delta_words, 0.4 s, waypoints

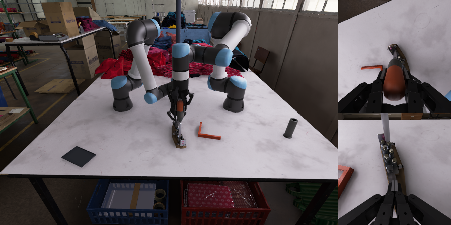R 36 635 919, -3 73 -69, -100 0 4, 0. L 50 447 791, 1 100 -2, -94 2 35, 35. Camera 686, -1 52 85, 100 1 0

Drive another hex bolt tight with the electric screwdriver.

R down 6 tipaway 1 L left 2 down 2 close 9
